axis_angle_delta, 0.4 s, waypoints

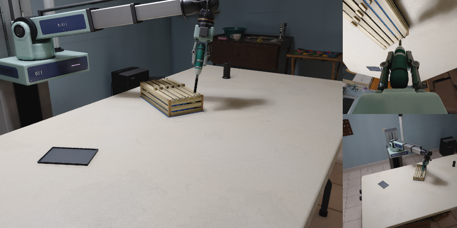R 785 222 203, -1 -27 -96, 90 41 -12, 30. Base. Camera 1405 -873 449, -53 77 -35, 82 57 -1

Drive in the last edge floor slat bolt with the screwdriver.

position: 0.1 -1.6 1.0; rotation: 0.99 -0.15 0.05 13.6; gripper: 0.0
base: 0.0 0.1 0.0
